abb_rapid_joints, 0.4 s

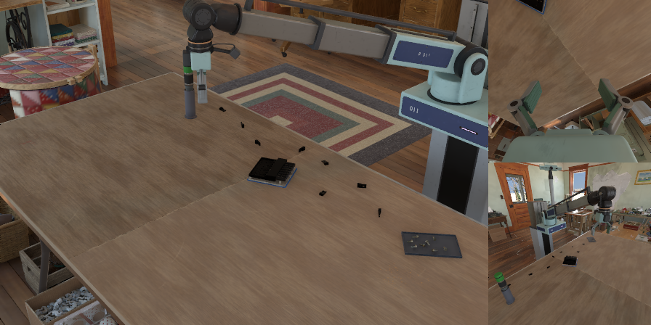R joints 19 106 217 217 0 -106 17, 863 -281 352, 0 0 -100, 59 81 0, 96. Torso joints 605. Base. Camera 1781 977 1040, -56 -66 -50, -76 65 -1
MoveAbsJ [19.1,105.9,216.6,216.6,0.0,-105.9,16.9], vmax, fine, tool0;
g_MoveTo 96.0;
Set_torso [605.0];
Set_base [0.0,0.0,0.0];

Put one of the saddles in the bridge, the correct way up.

MoveAbsJ [24.0,105.8,220.3,220.3,0.1,-105.8,16.6], vmax, fine, tool0;
